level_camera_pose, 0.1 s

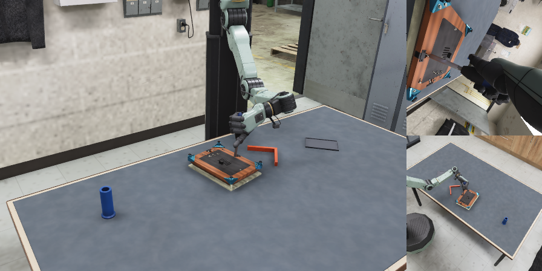R 95 658 1426, -90 24 36, -35 11 -93, 0, tips 79 115 94, 28 40 91, 7 36 74, -15 36 67. Base. Camera 836, 0 44 90, 100 -1 0
R524664606410524536465511407000t500500500i500500500m500500500r500500500 B500500500

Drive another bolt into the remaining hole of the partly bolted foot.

R524666607410524536466511407000t500499501i501502492m500504496r500504495
